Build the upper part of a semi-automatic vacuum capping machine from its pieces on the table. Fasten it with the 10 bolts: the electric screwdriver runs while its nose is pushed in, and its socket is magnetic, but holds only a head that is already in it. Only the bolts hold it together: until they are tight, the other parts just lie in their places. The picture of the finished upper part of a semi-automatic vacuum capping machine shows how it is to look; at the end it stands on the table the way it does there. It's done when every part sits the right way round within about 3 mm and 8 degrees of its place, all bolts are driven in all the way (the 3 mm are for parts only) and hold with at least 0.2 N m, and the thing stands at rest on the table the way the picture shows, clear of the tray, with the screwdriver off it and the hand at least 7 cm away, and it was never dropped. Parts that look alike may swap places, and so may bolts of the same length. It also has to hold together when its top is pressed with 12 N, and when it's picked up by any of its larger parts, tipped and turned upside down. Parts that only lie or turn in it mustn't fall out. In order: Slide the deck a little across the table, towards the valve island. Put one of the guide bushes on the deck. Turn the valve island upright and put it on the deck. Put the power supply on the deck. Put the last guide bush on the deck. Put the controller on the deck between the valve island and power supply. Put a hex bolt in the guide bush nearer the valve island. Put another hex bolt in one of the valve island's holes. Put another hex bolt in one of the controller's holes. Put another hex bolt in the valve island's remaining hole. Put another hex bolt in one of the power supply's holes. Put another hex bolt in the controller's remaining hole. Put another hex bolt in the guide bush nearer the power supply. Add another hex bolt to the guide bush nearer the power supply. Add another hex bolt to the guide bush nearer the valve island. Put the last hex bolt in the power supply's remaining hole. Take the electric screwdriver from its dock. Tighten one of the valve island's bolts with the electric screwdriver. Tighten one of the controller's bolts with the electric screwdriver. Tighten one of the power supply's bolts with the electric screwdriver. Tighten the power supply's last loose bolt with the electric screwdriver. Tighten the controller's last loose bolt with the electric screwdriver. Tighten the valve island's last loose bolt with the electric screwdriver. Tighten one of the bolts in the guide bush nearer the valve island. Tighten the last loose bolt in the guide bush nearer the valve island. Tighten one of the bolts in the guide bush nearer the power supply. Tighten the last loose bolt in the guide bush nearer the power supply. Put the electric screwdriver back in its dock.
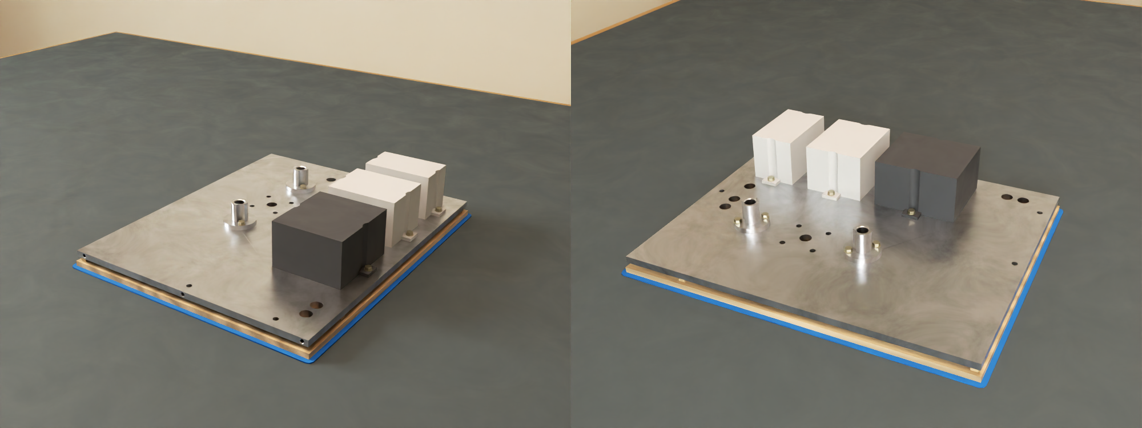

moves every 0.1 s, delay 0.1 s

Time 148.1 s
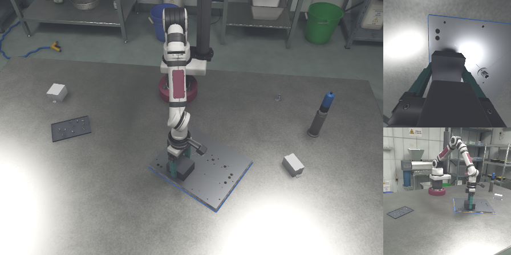C549 R490739406499600499558501581066

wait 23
R500500500
R500501500
R500501500
R500501499
R500501499
R500501500
hold
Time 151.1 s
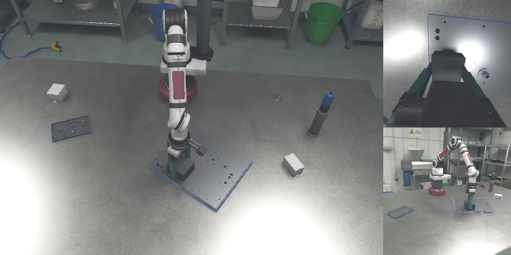C549 R490740405499600499558501581066

R500502500500500500514
R500501500500500500512
hold
hold
hold
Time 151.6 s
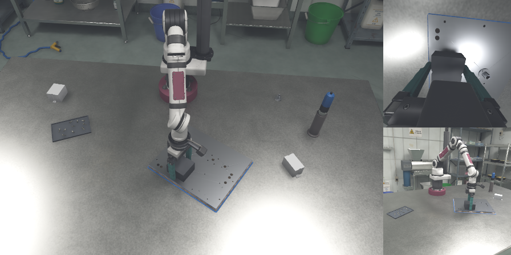C549 R490740405499600499558501581078

hold
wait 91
R500498500
R500494500
R500488500
R500482500
